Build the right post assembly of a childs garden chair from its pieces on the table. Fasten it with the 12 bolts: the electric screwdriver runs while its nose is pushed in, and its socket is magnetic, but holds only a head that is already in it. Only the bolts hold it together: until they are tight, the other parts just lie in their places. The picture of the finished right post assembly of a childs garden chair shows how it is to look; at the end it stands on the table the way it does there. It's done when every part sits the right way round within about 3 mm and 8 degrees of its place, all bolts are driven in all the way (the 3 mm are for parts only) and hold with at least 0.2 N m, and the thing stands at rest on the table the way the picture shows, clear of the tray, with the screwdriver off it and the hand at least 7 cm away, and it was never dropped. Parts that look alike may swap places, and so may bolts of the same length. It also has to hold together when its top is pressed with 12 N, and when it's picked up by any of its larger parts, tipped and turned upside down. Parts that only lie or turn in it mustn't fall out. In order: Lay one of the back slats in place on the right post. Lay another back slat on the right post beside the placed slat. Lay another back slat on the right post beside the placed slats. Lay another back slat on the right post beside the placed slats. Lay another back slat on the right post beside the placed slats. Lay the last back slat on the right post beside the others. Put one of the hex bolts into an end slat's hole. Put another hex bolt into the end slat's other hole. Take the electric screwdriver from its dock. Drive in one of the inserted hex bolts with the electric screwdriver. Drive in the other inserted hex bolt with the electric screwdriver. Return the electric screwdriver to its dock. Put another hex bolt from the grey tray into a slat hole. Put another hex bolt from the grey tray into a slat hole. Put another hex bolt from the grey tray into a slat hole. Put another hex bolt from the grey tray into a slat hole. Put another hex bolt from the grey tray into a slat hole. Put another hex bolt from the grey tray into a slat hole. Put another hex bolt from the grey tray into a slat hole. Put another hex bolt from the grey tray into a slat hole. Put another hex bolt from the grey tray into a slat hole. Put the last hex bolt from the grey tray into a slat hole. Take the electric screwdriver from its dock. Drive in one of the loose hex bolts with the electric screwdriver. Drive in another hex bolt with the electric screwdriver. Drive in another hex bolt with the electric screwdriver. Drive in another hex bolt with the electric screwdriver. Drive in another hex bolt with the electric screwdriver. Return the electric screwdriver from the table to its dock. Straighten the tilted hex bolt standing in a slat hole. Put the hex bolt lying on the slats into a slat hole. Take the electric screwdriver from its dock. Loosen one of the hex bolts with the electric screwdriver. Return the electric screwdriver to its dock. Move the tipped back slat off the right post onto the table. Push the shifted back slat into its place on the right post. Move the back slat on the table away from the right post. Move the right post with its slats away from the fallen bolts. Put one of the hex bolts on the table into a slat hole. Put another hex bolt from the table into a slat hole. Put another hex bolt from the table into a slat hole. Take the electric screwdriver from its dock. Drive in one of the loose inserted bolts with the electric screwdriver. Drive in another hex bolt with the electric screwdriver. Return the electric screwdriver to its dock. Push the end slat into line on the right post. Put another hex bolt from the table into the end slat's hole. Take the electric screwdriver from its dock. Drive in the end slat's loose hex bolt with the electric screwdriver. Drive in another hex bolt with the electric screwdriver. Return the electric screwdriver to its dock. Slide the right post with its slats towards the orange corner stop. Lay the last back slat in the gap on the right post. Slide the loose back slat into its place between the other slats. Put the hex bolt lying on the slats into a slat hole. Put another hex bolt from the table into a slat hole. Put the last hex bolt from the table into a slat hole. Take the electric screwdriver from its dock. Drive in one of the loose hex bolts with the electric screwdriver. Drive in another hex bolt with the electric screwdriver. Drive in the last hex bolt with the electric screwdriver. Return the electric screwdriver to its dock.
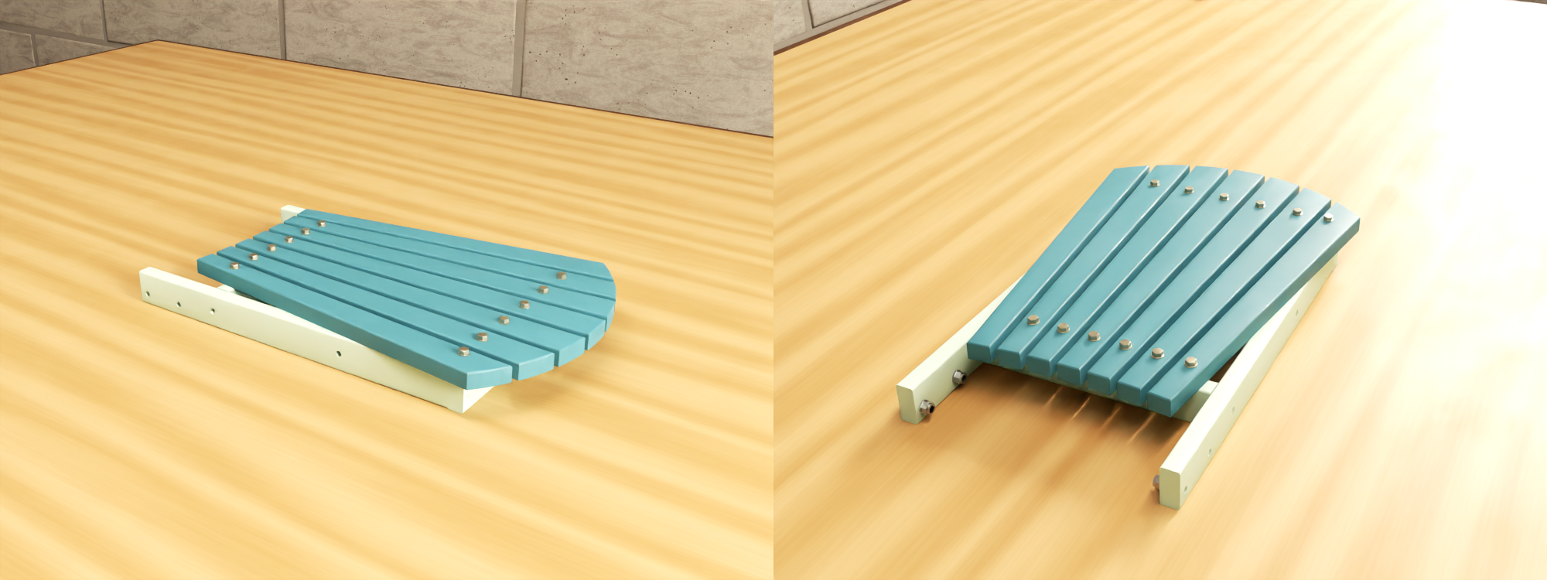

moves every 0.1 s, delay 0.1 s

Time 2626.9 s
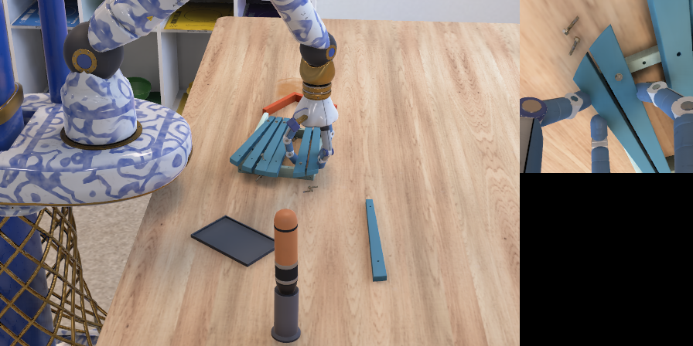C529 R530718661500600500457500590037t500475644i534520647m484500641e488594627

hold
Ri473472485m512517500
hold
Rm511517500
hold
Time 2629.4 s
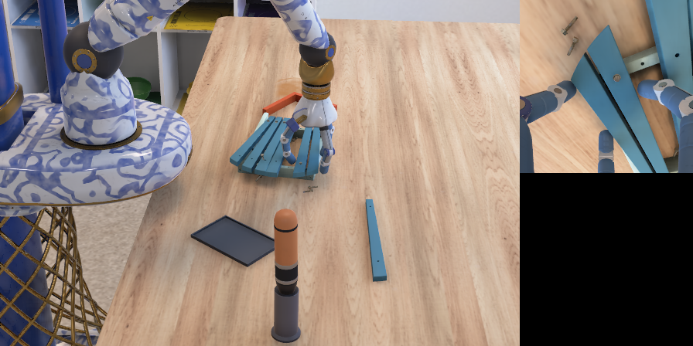C529 R529719661500600500456500590075t500455647i541523647m462522646e488594628

Ri501501500
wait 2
R500499500
R500495500
R500491500
R499487500
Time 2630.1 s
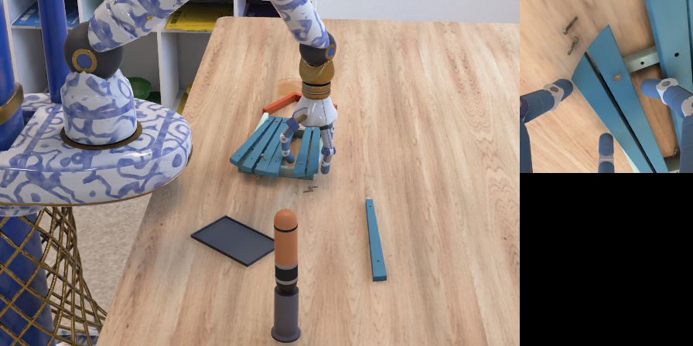C529 R529718661500600500456500590080t500452647i542524647m459524646e488594627

R499485501500503500500
R498485504500513500500
R497487507500524500500
R496489508500530500500
R496489507500532500500e493492510
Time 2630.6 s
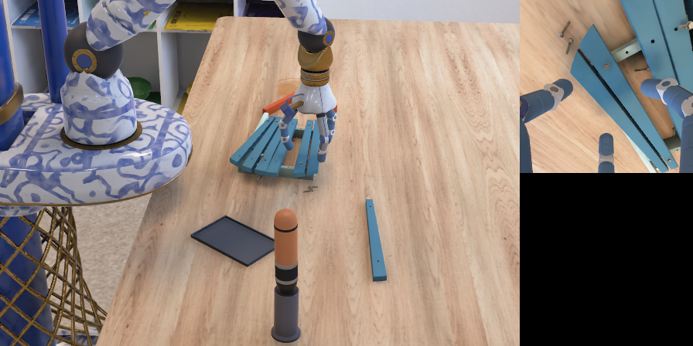C529 R528710663500600500479501598080t500452647i542524647m459524646e483588630

R495489508500532501500
R495489508500531501500
R496489508500531500500
R497489508500531500500
R496489508500530500500
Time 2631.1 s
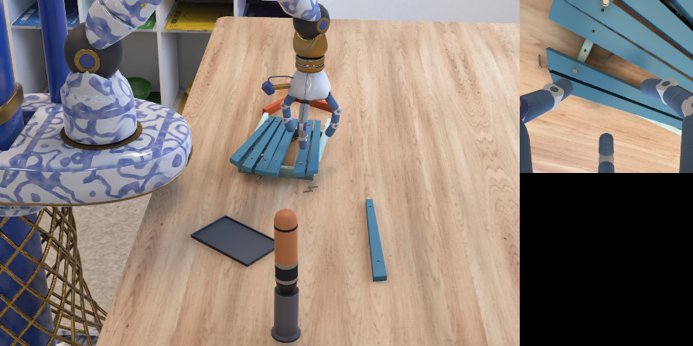C529 R526705667500600500535500594080t500452647i542524647m459524646e478583636

R497490507500527500500
R498494504500516500500
hold
hold
hold
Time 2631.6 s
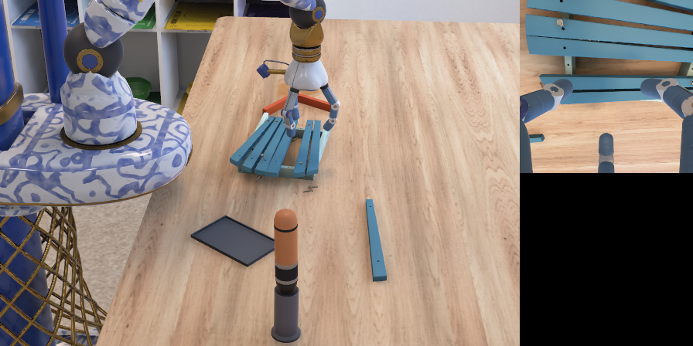C529 R525702669500600500562501578080t500452647i542524647m459524646e476581639

R500500500500500500500
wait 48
R499504500
R499512500
R500519500500501500500
R500521500
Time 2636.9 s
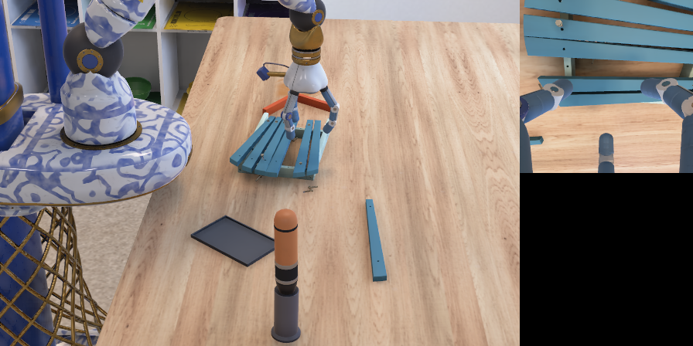C529 R525705669500600500562501578080t500452647i542524647m459524646e478584640

R499519500
R499515500
R499510500
hold
hold
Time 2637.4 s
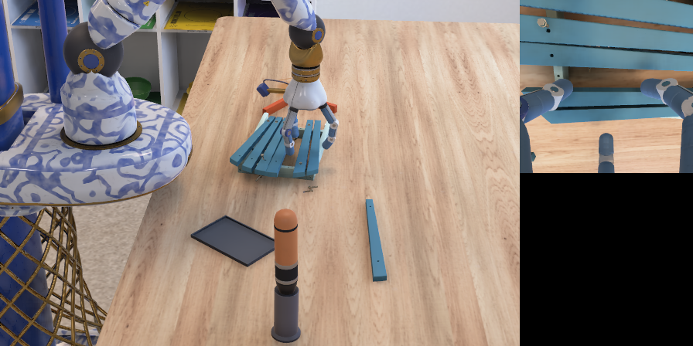C529 R524713669499600500563501578080t500452647i542524647m459524646e482587641

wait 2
R500500500
hold
R500501500
R500503500
R500505500
R500506500
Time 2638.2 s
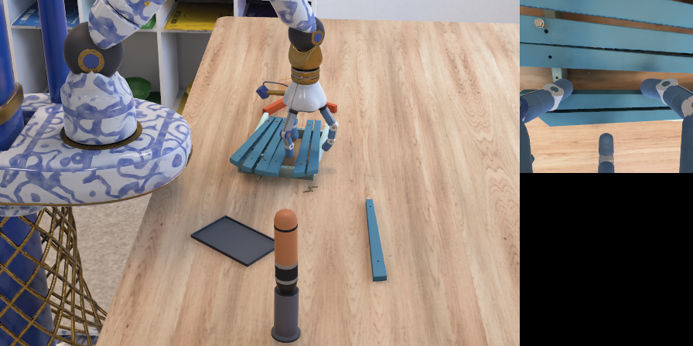C529 R524714670500600500563501578080t500452647i542524647m459524646e482588641

R500506500
R500505500
R500505500
R500505499
R500505499
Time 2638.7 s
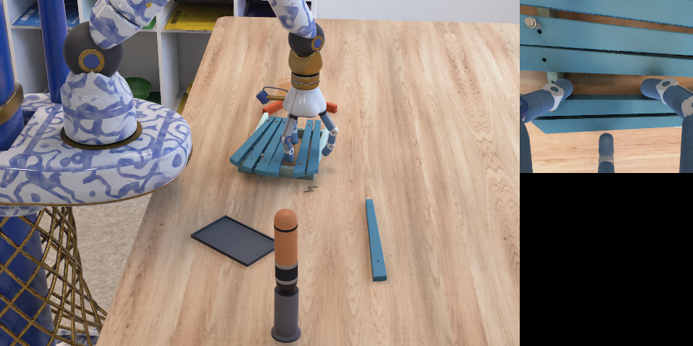C529 R524717669500600500563501578080t500452647i542524647m459524646e483589642

R500504500
R500503500
R500502500
R500502500
hold
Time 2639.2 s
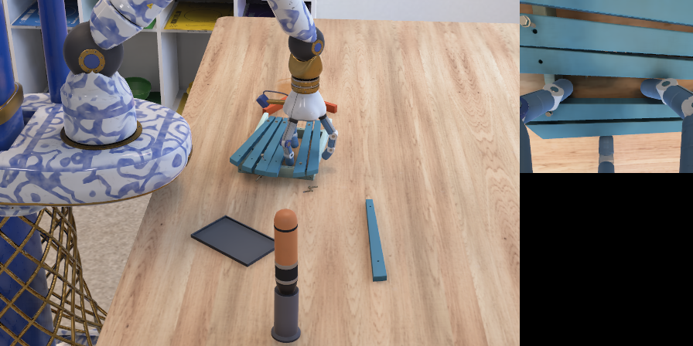C529 R524719669500600500563501578080t500452647i542524647m459524646e485590642

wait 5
Rt500505500i496498500m504498500
Rt500510500i491495500m509495500
Rt500512500i490494500m510494500
Rt500512500i490494500m510494500
Rt500513500i489494500m499500500
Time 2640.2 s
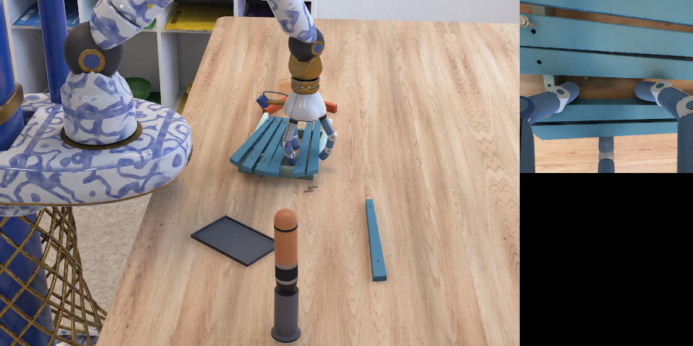C529 R524719669500600500563501578064t500461647i535520647m465520647e485590643

Rt500513500i489494500
Rt500514499i501501499
Rt500504498i497499499m505497499
Rt500508496i489494496m516491497
Rt500512494i480488492m523487493
